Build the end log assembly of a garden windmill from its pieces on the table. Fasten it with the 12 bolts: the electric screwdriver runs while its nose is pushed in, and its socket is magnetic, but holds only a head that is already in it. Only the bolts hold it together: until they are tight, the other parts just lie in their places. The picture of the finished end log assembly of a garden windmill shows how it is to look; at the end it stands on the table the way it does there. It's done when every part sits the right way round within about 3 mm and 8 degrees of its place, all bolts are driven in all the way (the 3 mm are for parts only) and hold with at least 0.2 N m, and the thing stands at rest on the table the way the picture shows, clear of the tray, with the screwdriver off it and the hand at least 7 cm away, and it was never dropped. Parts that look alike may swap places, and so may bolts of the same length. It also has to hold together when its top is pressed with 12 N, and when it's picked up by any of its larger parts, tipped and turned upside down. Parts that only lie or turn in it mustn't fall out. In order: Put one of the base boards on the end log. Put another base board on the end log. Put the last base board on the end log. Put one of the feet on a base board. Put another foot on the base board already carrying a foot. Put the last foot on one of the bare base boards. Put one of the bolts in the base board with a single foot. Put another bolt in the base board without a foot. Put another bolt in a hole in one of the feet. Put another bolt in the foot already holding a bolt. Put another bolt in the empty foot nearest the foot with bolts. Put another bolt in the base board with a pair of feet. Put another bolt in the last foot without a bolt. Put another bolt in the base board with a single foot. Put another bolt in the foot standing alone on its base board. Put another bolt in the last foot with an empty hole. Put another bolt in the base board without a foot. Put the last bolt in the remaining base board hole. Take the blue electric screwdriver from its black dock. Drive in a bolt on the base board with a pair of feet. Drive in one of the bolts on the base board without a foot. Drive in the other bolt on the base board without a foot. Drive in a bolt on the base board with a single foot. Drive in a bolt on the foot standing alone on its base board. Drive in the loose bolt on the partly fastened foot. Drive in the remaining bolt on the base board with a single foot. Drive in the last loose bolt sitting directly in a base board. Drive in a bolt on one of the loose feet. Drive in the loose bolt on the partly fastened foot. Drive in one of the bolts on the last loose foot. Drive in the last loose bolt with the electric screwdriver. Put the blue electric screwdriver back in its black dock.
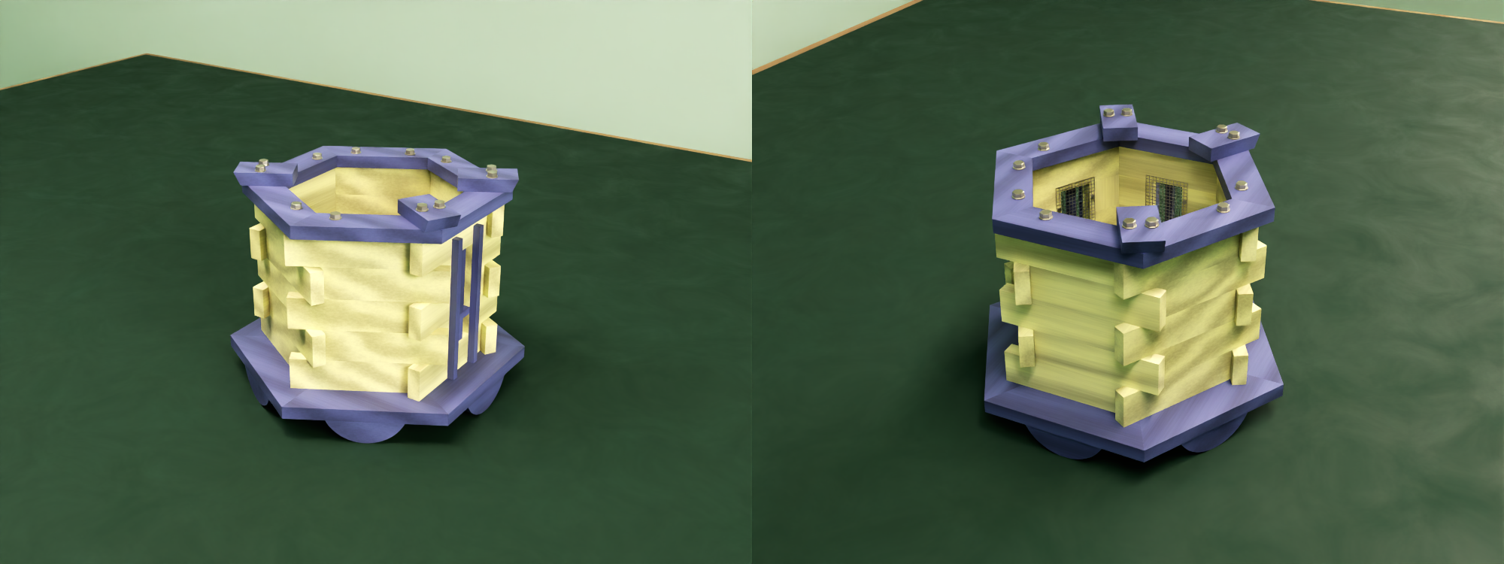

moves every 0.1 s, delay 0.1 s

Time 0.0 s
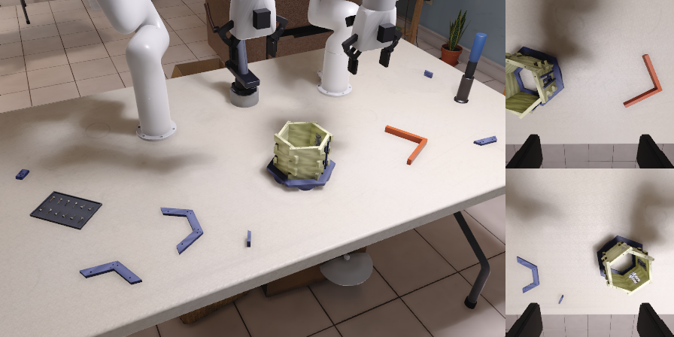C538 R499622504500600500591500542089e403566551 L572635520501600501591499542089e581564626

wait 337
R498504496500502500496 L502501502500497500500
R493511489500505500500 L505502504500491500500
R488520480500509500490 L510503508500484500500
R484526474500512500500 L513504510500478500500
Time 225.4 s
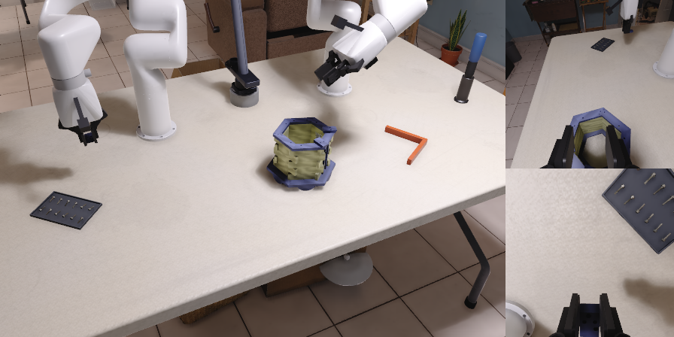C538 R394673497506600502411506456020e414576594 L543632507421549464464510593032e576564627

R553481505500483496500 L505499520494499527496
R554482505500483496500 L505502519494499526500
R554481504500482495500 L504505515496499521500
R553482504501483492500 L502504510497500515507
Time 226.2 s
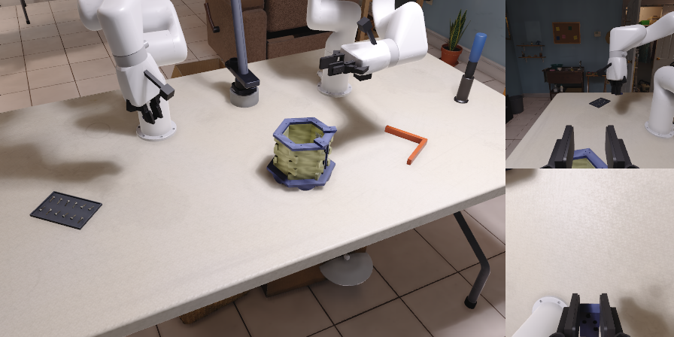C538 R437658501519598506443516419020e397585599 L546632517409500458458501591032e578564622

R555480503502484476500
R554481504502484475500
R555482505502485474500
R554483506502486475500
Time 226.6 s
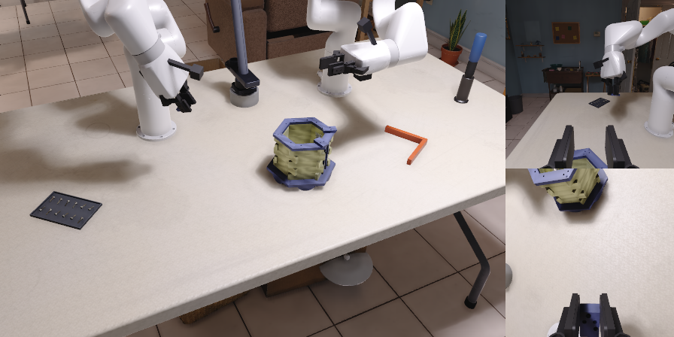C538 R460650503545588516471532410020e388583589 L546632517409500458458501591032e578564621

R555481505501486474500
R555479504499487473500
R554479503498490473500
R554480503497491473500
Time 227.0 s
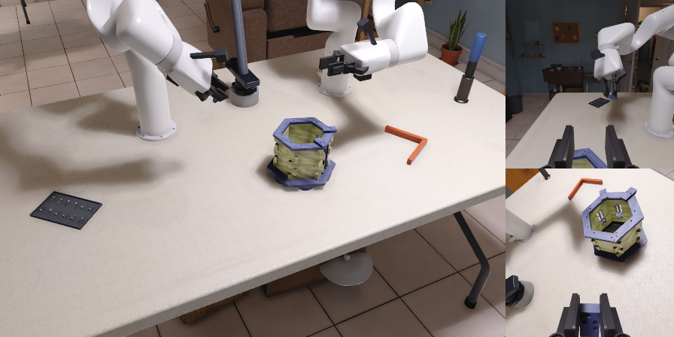C538 R482643505568568529502537407020e381580574 L546632517409500459459501591032e578564621

R554480503495493472500
R554479503495494471500
R552479503495495471500e498502442
R549479502495496472500
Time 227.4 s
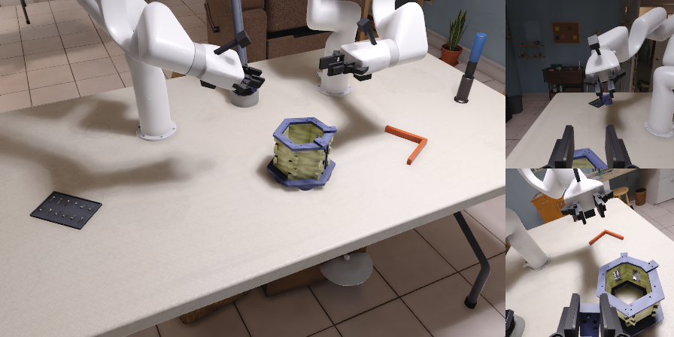C538 R504635508584540536527527408020e378578554 L546632517409500459459501591032e578564621

R549482503494496474500
R547483502495497476500
R538486501496498480500
R528490499497499486500
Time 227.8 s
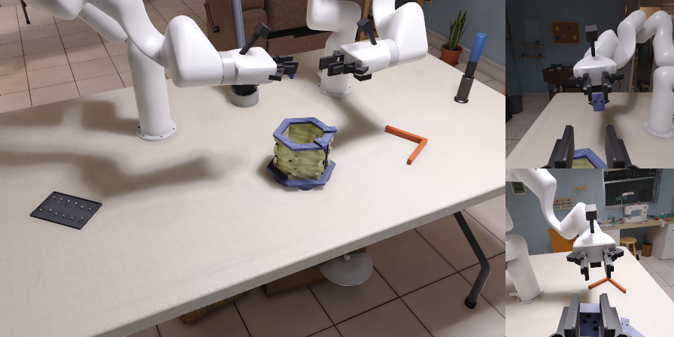C538 R524627510590510542541508409020e384579530 L546632517409500459459501591032e578564621

R515495499498500493500
hold
R501499498
hold
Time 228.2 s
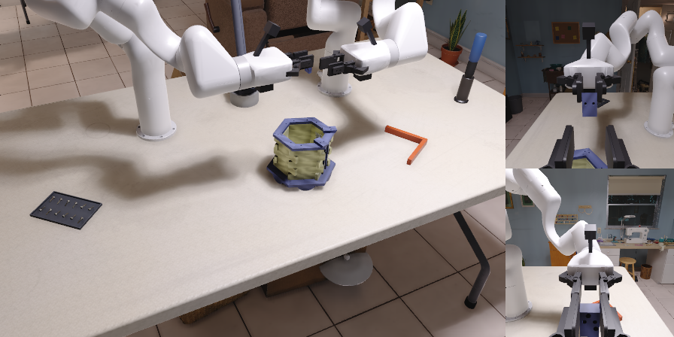C538 R531624510590500543543500410020e390579523 L546632517409500459459501591032e578564621

hold
hold
hold
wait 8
L497500499
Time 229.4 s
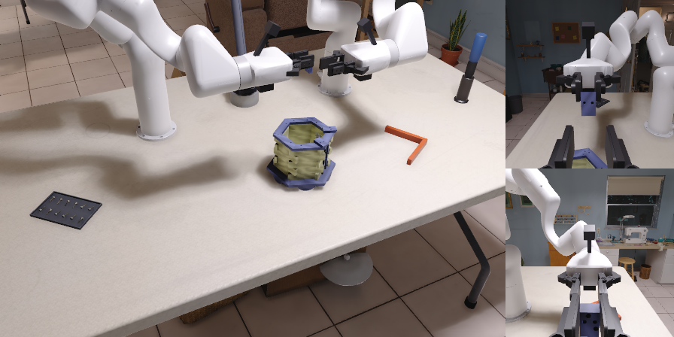C538 R531624510591500542542500409020e390579523 L546632517409500459459501591032e578564621

L489500495501500500500
L481501491
L480501490
L483501491
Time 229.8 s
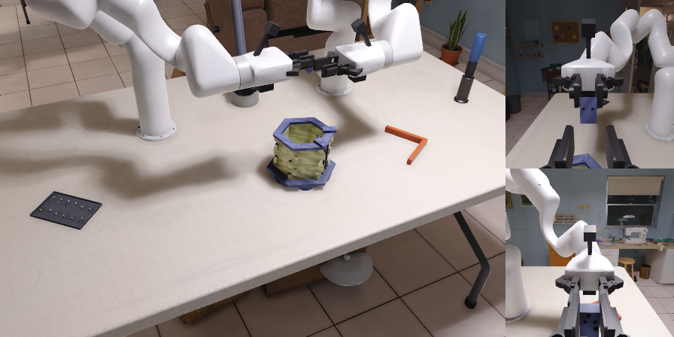C538 R531624510591500542542500409020e390579523 L541632514409500459459500591032e577564620

L487500494
L492501496
L496500497
L495500498
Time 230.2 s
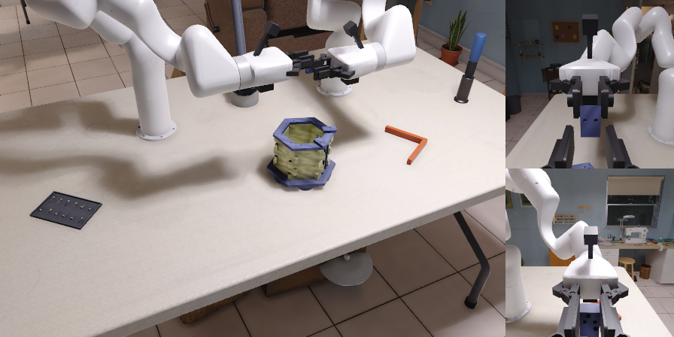C538 R531624510591500542542500409020e390579523 L537632512409500459459500591032e576564618

hold
hold
hold
L501500500500500500480
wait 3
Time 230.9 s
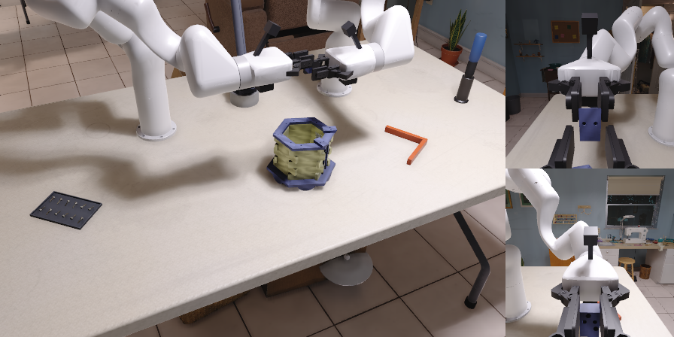C538 R531624510591500542542500409020e390579523 L536632512409500459459500591032e576564618

hold
hold
hold
hold
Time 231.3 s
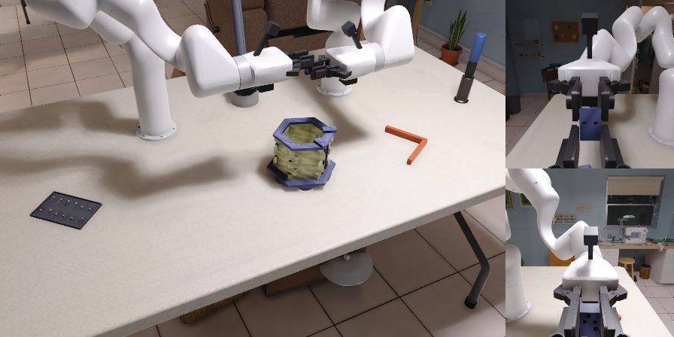C538 R531624509591500542542500409020e390579523 L536632512409500459459500591020e576564618

hold
hold
hold
L500500500500500500490
hold
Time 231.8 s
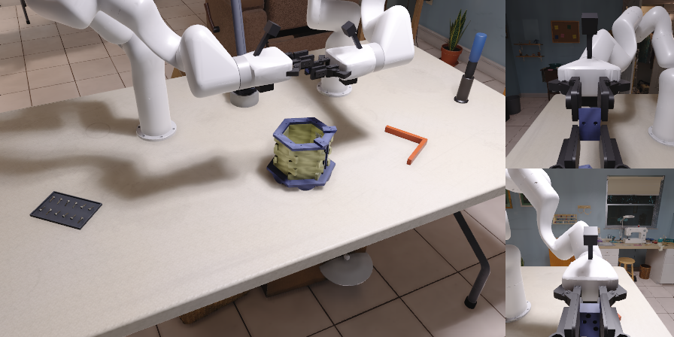C538 R531624509591500542542500409020e390579523 L536632512409500459459500591019e576564618

hold
hold
R500500500
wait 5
R500500500500500500514
R500500500500500500512
hold
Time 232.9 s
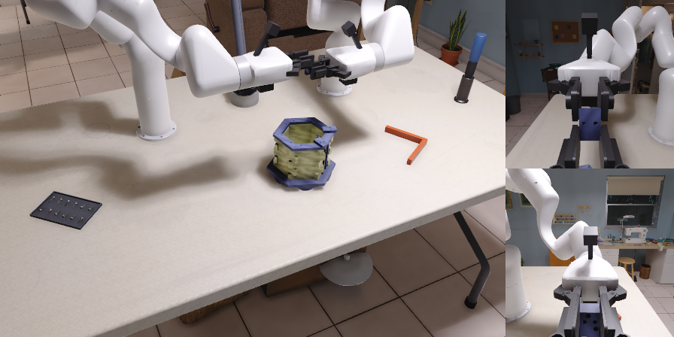C538 R531624509591500542542500409020e390579523 L536632512409500459459500591019e576564618

hold
R499500499
R493500497
R485500494
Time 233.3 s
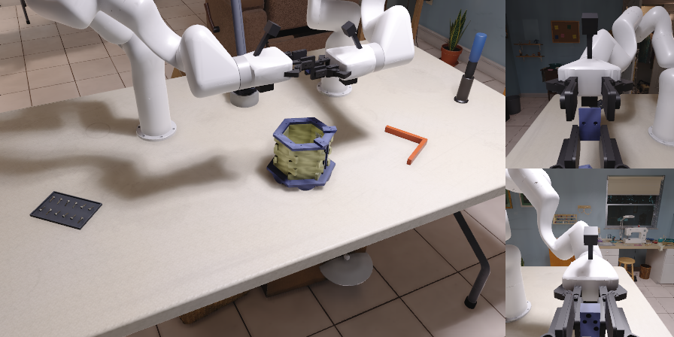C538 R531624509591500542542500409032e390579523 L536632512409500459459500591019e576564618

R479500492e483507507
R478500491
R481501491
R486500493
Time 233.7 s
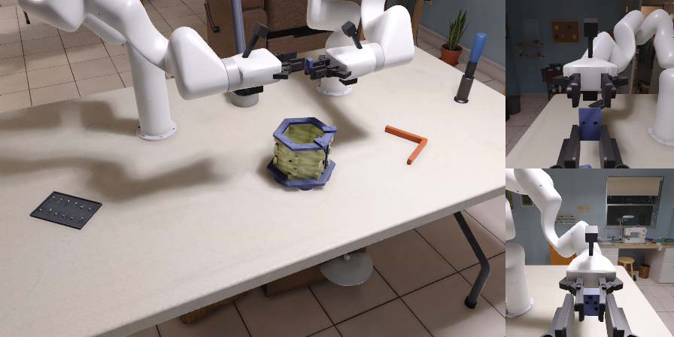C538 R524624506591500542542500409032e384581526 L536632512409500459459500591019e576564618

R492501497
hold
hold
hold
